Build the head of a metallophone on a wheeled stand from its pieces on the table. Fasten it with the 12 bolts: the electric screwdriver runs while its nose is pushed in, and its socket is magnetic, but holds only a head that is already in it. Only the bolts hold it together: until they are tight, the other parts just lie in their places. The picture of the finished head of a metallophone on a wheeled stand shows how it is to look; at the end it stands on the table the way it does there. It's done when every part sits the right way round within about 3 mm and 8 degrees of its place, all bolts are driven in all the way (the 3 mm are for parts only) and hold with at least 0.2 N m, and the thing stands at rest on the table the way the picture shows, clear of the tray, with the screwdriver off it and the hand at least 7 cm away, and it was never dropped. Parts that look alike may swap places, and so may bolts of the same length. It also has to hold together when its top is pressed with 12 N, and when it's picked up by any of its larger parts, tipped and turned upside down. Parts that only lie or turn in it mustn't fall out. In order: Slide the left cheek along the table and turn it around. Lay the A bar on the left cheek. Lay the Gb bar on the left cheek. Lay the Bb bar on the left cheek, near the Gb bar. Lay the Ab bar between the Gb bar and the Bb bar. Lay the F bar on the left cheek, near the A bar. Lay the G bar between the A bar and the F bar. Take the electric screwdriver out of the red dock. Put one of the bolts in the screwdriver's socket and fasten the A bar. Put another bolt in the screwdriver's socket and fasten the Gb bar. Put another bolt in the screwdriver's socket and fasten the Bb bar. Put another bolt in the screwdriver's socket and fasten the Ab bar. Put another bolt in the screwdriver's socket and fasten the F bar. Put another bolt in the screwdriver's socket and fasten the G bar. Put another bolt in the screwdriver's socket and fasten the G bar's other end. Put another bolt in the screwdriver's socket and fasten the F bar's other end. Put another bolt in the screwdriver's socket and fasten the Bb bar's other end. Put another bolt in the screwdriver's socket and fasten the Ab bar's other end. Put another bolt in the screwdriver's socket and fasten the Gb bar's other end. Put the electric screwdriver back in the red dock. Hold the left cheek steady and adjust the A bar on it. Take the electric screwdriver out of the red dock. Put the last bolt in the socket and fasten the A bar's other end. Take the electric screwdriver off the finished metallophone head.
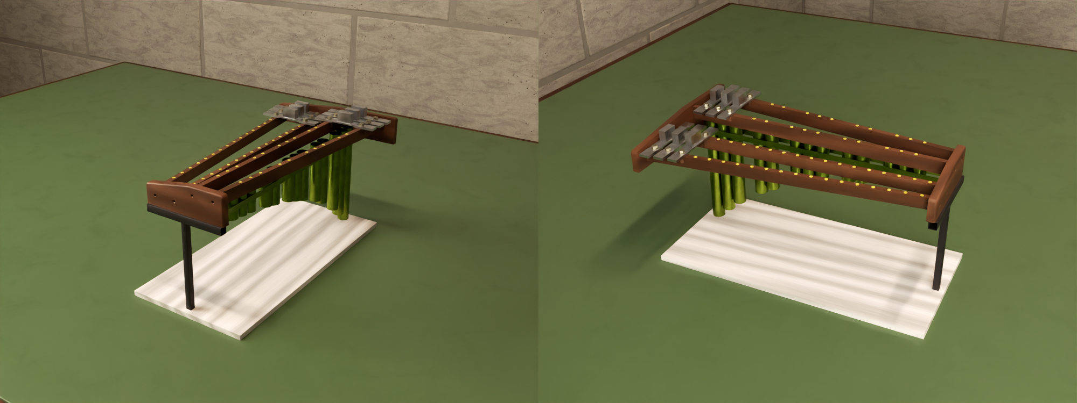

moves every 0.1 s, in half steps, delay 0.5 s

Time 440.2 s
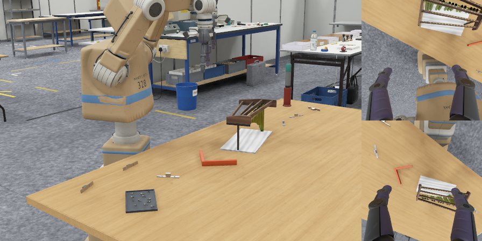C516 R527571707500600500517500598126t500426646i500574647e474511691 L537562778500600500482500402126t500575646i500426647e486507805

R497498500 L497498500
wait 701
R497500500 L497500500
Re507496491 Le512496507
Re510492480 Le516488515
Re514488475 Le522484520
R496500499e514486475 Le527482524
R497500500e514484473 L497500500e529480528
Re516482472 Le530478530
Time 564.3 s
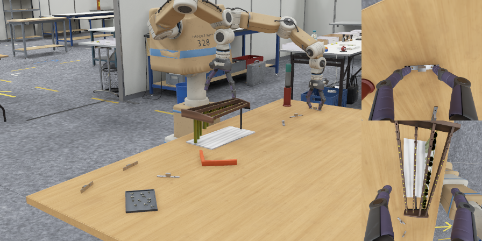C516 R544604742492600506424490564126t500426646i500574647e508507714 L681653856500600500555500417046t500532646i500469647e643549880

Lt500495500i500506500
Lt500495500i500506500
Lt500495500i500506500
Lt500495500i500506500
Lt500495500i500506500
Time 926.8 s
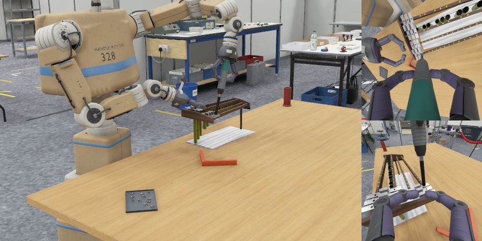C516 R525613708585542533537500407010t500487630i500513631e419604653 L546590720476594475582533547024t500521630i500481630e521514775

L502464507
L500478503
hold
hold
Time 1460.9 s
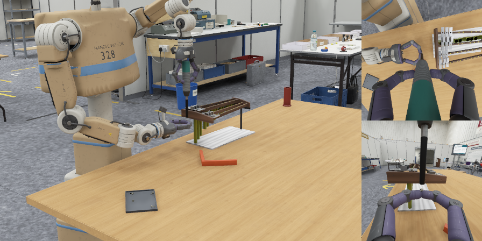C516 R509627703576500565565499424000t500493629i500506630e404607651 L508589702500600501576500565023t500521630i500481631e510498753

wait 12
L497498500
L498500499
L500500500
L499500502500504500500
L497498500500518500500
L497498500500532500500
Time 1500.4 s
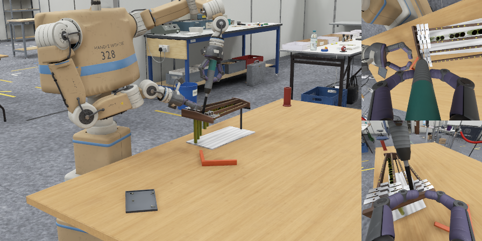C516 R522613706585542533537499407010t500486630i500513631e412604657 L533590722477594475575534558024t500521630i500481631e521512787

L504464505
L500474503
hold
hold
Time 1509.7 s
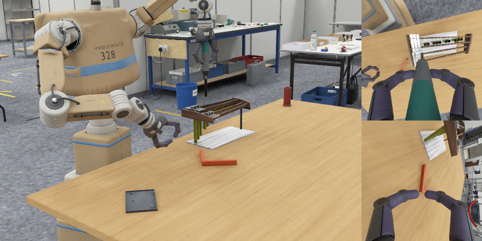C516 R491632650552569551567431526010t500486630i500513631e405581595 L529571725501600500576499565023t500522630i500481631e510490777

R452524418460474519500
R452526418461478521500
R452526418464480523500e527468491
R454526416468484525500e534458489
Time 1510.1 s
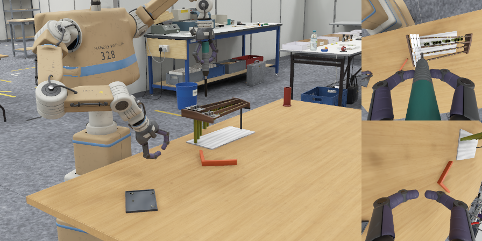C516 R482637634538584539561446558010t500486630i500513631e406572588 L529571725501600500576499565023t500522630i500481631e510490777

R457526419472488526500e539458489
R460526424475490526500e540468498
R471528442480494520500e535482504
R481530465487498513500
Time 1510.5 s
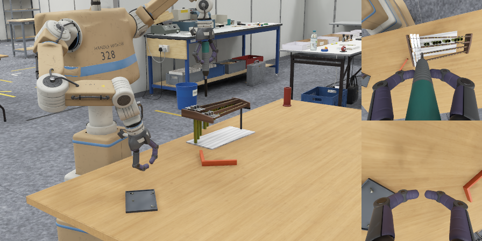C516 R472644616520596519555472579010t500486630i500513631e409566586 L529571725501600500576499565023t500522630i500481631e510490777

R488520483494500508500
R495506496
R499498502497500500500
hold
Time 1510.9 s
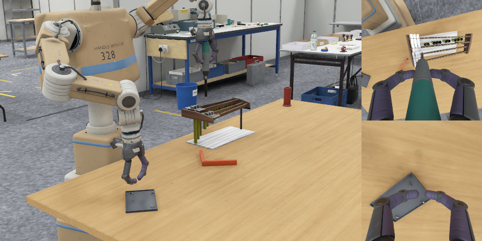C516 R464650600503600503551496586010t500486630i500513631e415559584 L529571725501600500576499565023t500522630i500481631e510490777

hold
hold
hold
hold
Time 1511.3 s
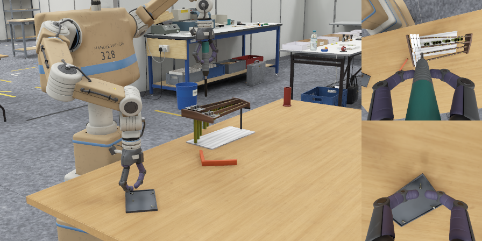C516 R463653597499600500551500586010t500486630i500513631e417560585 L529571725501600500576499565023t500522630i500481631e510490777

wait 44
R496500502t500499500i500501500
R492508501500498500500
R489514501
R492514501500498500500t500499500
R496510502
hold
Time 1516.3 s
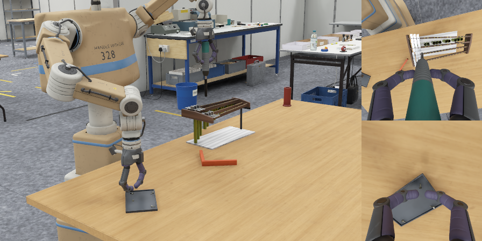C516 R462654598499600500551500586011t500486630i500514631e417560585 L529571725501600500576499565023t500522630i500481631e510490777

hold
Rt500505500i500495500
hold
Ri500495500
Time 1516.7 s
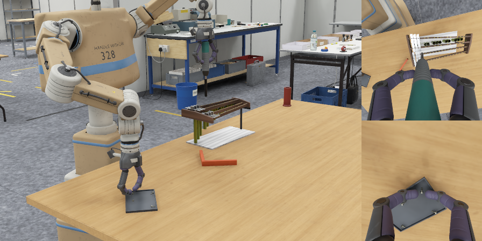C516 R461657597499600500550500586012t500485630i500514631e416562586 L529571725501600500576499565023t500522630i500481631e510490777

Rt500504500i500495500
Ri500495500
Rt500503500i500495500
Rt500500499i500497498
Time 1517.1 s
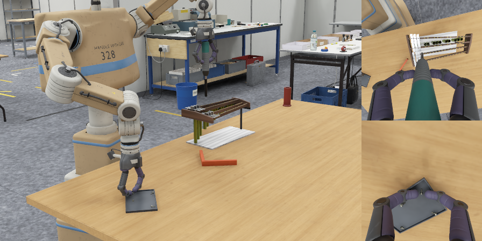C516 R461657597499600500550500586005t500489630i500510631e416562586 L529571725501600500576499565023t500522630i500481631e510490777

Rt500502497i500494495
hold
Rt500505498i500494497
Rt500505498
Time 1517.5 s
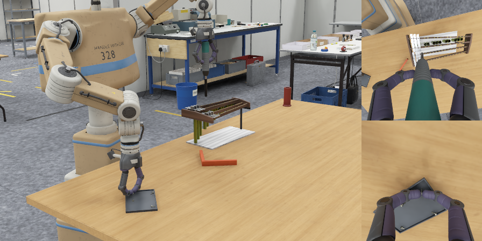C516 R461657598499600500550500586001t500491631i500508632e416562586 L529571725501600500576499565023t500522630i500481631e510490777

hold
hold
hold
hold
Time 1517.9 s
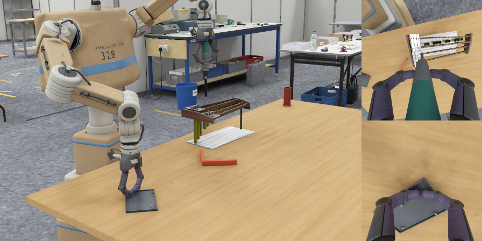C516 R461657597499600500550500586001t500490630i500507631e416562586 L529571725501600500576499565023t500522630i500481631e510490777

hold
hold
hold
R505492496
R518484486
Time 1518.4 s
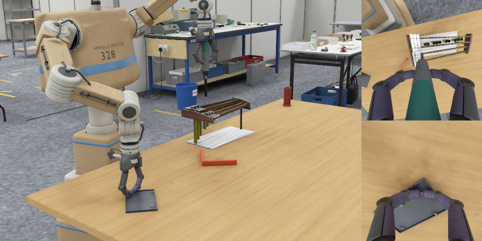C516 R461657597499600500550500586001t500490630i500508631e416562586 L529571725501600500576499565023t500522630i500481631e510490777

R522488484
R517502488
R505508494t500502499i500497499
R500504497t500499500i500501500
R499498502t500497500i500503500
Rt500495500i500505500
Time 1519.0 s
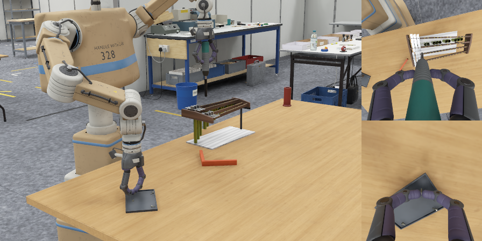C516 R465656595499600501550500586001t500490630i500508631e418561586 L529571725501600500576499565023t500522630i500481631e510490777

Ri500506500 L499496502
hold
Ri500502499
hold
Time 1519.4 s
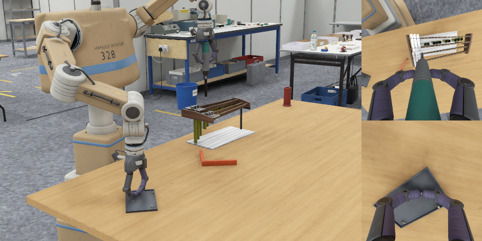C516 R465657594499600500550500586002t500489630i500509631e419562587 L529571725501600500576499565023t500522630i500481631e510490777

hold
Rt500501500i500499500
R496488502
R491472505
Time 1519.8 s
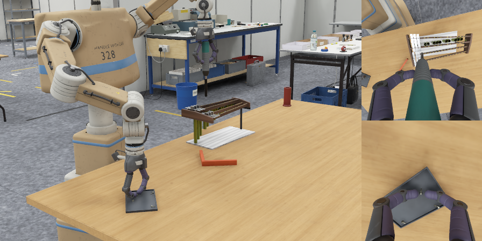C516 R465657594499600500550500586012t500485630i500514631e419562587 L529571725501600500576499565023t500522630i500481631e510490777

R492470507
R495484504
hold
hold
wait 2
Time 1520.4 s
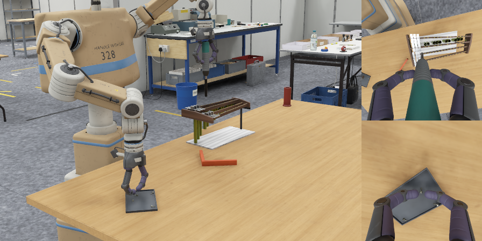C516 R464653594499600500550500586010t500486630i500513631e418560586 L529571725501600500576499565023t500522630i500481631e510490777

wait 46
R499496502500496500500
R499498502498480499500
R498498503498462496500
R498498503498446496500
R497498500495434496500
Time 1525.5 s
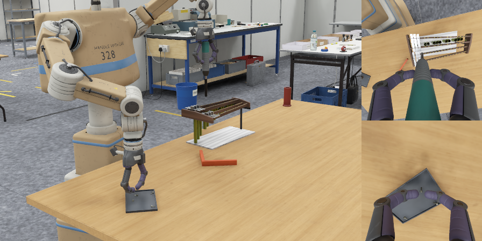C516 R464653594499600500550500586010t500486630i500513631e418560585 L529571725501600500576499565023t500522630i500481631e510490777

R497500500495426496500
R496500502494424498500e501488496
R498500503494424498500
R499498502492424497500
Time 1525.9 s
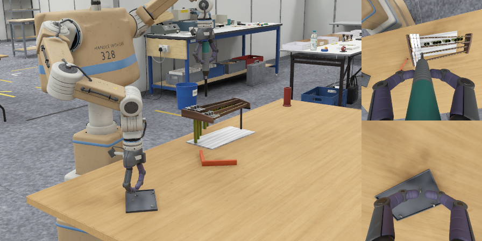C516 R464653595501600500528500596010t500486630i500513631e417559585 L529571725501600500576499565023t500522630i500481631e510490777

R498500503492424497500
R498500503491422498500
R499498502491424498500
R497498500491424498500
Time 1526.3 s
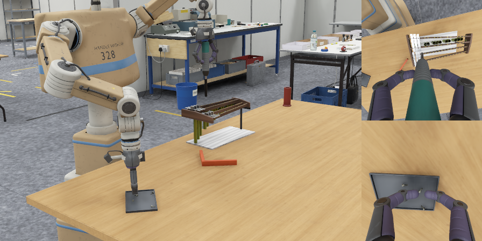C516 R464654594504600497474504596010t500486630i500513631e416557584 L529571725501600500576499565023t500522630i500481631e510490776

R498498503490422500500
R499498502489424501500
R499498502487424500500e504488498
R499500502487424500500
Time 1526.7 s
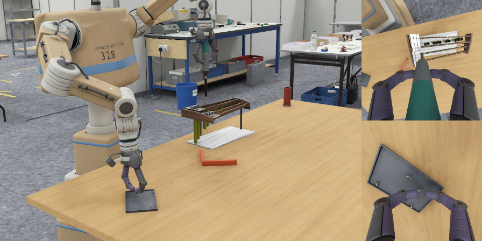C516 R464654594508600495427510568010t500486630i500513631e415556583 L529571725501600500576499565023t500522630i500481631e510490776

R498500503487422500500
R498500503487422500500
R497498500486424502500
R497498500486426502500
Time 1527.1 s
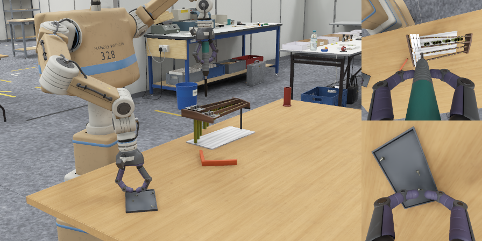C516 R464655594511599492402512517010t500486630i500513631e414554582 L529571725501600500576499565023t500522630i500481631e510490776

R498498503485428503500
R499498502485430503500
R499498502486438502500
R499500502489452501500
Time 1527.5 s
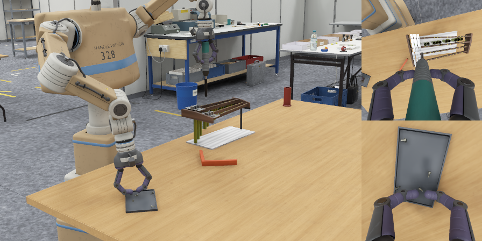C516 R464655594516598490411510455010t500486630i500513631e414552582 L529571725501600500576499565023t500522630i500481631e510490776

R498506503494472501500
R500512503497488500500e512502504
R499510502
Rt500505500i500495500
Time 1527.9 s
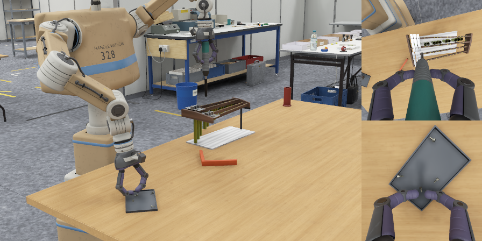C516 R464656594519598489438503421010t500486630i500513631e413551581 L529571725501600500576499565023t500522630i500481631e510490776

hold
Ri500495500
Rt500503500i500495500
Rt500503500i500496500
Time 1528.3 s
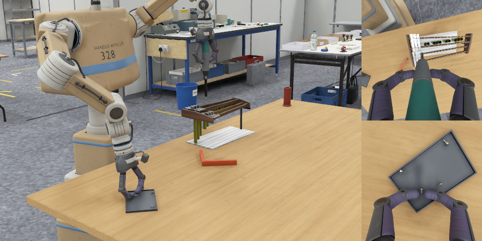C516 R464658594520597488449500414009t500487630i500513630e415551582 L529571725501600500576499565023t500522630i500481631e510490776

hold
Rt500499500i500499499
Rt500501498i500495497
Rt500504497i500491495
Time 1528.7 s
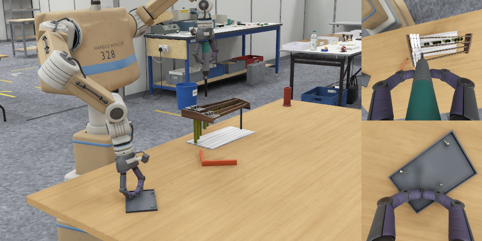C516 R464658594520597488449500414000t500492630i500507630e415551582 L529571725501600500576499565023t500522630i500481631e510490776

Rt500505497i500491495
R498498503
hold
hold
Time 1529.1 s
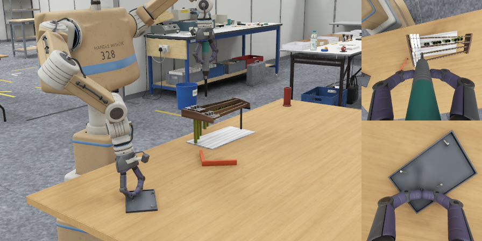C516 R464658594520597488449500414000t500492629i500506630e415551582 L529571725501600500576499565023t500522630i500481631e510490776

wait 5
R498496503 L494496501
R501484508504506498500 L483500487
R506468515508514496500 L468502470
R512466527516526495500 L453506453
R516474538525538494500 L444508444
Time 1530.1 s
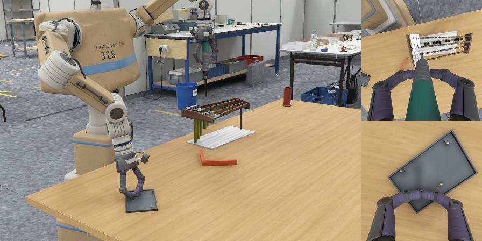C516 R464658594520597488449500414000t500492629i500506630e415551582 L529571725501600500576499565023t500522630i500481631e510490776

R517480543531546493500 L441508439
R519484547534550496500 L442508437499500502500e486504436
R521486552535552497500 L447516444
R520486553536552500500 L456526456
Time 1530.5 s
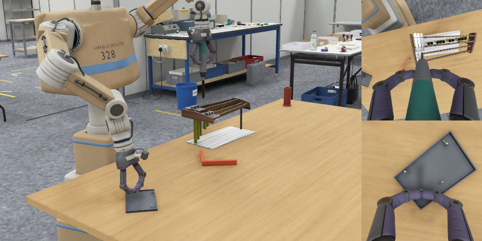C516 R465653597521598493441506420000t500492629i500506630e413550581 L523573719501600500576499565023t500522630i500481631e510490772

R520482553537550501500 L472536474
R519482550538550504500 L488538493
R521484552539552508500 L496526502
R521486554541552509500
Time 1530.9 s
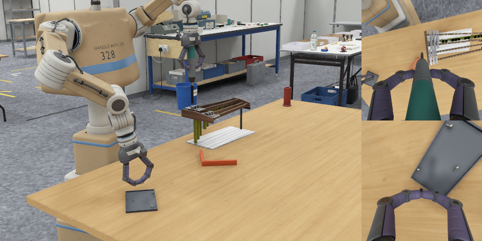C516 R469651607524597508417524449000t500492629i500506630e412551581 L512576706501600501576499565023t500522630i500481631e508492759

R521488554541552512500
R519488550540550513500e509514507
R519486550542550515500
R520486549542550517500
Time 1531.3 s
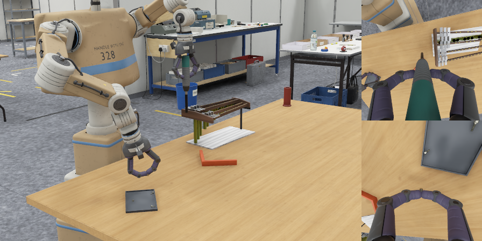C516 R474648618527593524405530490000t500492629i500505630e412553581 L508583702500600500576499565023t500522630i500481631e509496754

R520488549542548520500 L499496504
R521486554546548523500
R520484553544548524500
R520484553545546527500
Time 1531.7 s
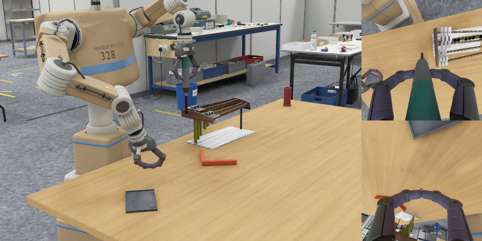C516 R478645629530586540407516534000t500492629i500505630e413557583 L508583702500600500576500565023t500522630i500481631e510496754

R518486552545546530500
R516486551545544530500
R518486552547544531500
R518488555548544532500
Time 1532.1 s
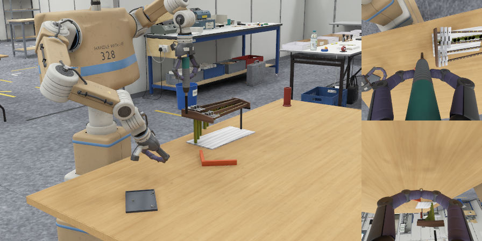C516 R483643640533576555425486565000t500492629i500505630e414562585 L508583702500600500576500565023t500522630i500481631e510496755

R518488555549542535500
R518488552549540538500
R519486550549538538500
R521488552551538539500
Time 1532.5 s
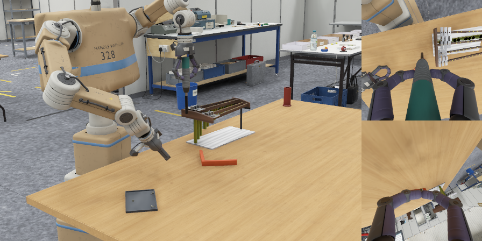C516 R487640651537564567456448573000t500492629i500505630e414569588 L508583702500600500576500565023t500522630i500481631e510496754

R520488553552536540500
R518488555552536540500
R518486555554534542500e498540539
R518488552552532540500
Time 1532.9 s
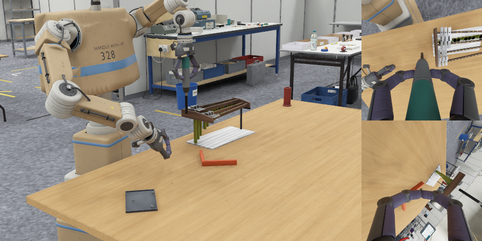C516 R492637663543548576499415553000t500492629i500505630e413577593 L508583702500600500576500565023t500522630i500481631e510496754

R517488556555530543500
R519486557555530543500
R518486555555528543500
R518486555557528541500
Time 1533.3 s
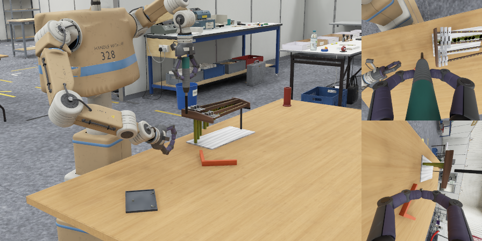C516 R496635673550534580532407520000t500492629i500505630e412586601 L508583702500600500576500565023t500522630i500481631e510496754

R518488555557526541500
R517486556558526543500
R518486552559524541500
R516488551559522538500
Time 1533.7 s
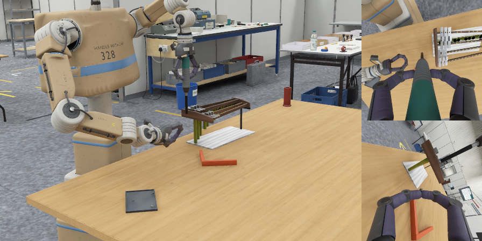C516 R501632684558519579559424475000t500492629i500505630e410595612 L508583702500600500576500565023t500522630i500481631e510496754

R514490547553520533500
R511490539542516527500
R506494522525510517500
hold
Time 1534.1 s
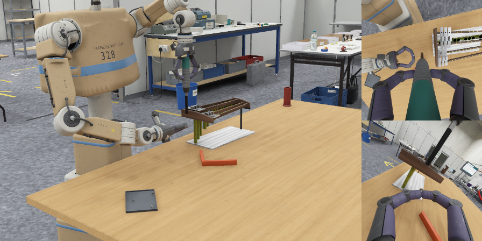C516 R505630695568506573569463438000t500492629i500505630e407602627 L508583702500600500576500565023t500522630i500481631e510496754

R499496502
hold
hold
hold
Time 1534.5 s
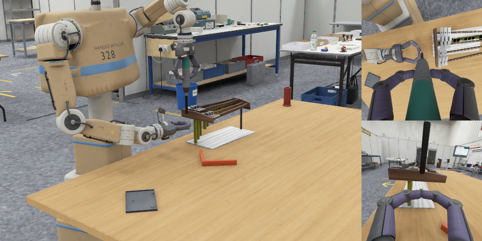C516 R508628703576499565565500424000t500492629i500505630e405606639 L508583702500600500576500565023t500522630i500481631e510496754

hold
hold
hold
hold
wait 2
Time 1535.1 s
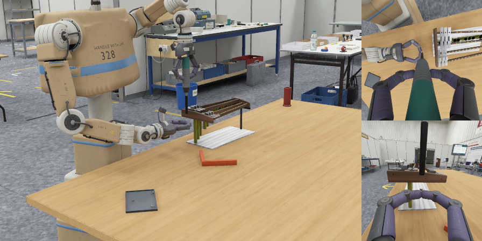C516 R508628703576499565565499424000t500492629i500505630e405606640 L508583702500600500576500565023t500522630i500481631e510496754

hold
Ri500491494
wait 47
L497498500
L498508499
L497520498
L497524498
L496520499
L496510502
hold
hold
hold
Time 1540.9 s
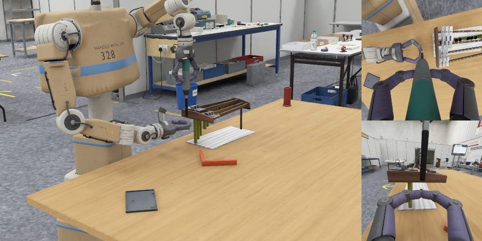C516 R508628703576499565565499424000t500492629i500505630e405606640 L508587701500600500576500565023t500522630i500481631e511499753

hold
hold
hold
hold
